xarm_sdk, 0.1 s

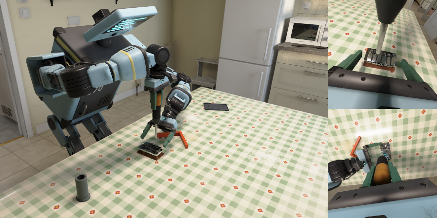R 510 -68 994, -1 0 -100, 9 -100 0, 34. L 495 -62 817, 5 -87 -50, -100 -6 0, 110. Base. Camera 1109 -866 1429, -52 74 -41, 81 59 3
right.set_servo_cartesian([510.1, -68.1, 994.4, -179.9, 0.3, 5.1])
right.set_gripper_position(264)
left.set_servo_cartesian([494.8, -62.5, 817.2, -179.8, -60.1, -86.8])
left.set_gripper_position(846)
base.move(0.0, 0.0, 0.0)

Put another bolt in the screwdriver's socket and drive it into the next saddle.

right.set_servo_cartesian([513.2, -77.0, 992.2, -179.9, 0.3, 14.1])
right.set_gripper_position(0)
left.set_servo_cartesian([494.8, -73.2, 809.0, -179.4, -59.5, -87.1])
base.move(0.0, -0.2, 0.0)
